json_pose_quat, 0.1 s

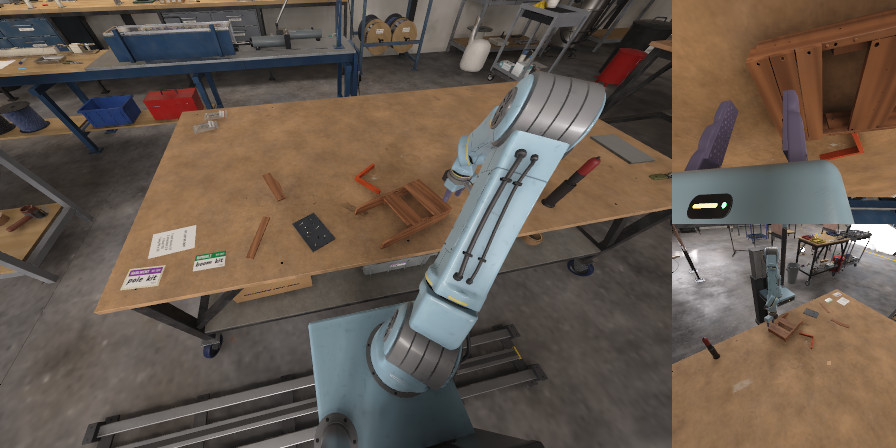R 474 -316 111, 0 0 -100, -29 96 0, 48. Base. Camera 13 170 675, 60 -12 -79, -20 -98 0
{"arm": {"position": [0.474, -0.316, 0.111], "rotation": [0.002, -0.145, 0.989, -0.001], "gripper": 0.048}, "base": [0.000, 0.000, 0.000]}

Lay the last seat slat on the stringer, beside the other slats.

{"arm": {"position": [0.473, -0.295, 0.110], "rotation": [0.002, -0.137, 0.991, -0.001]}}
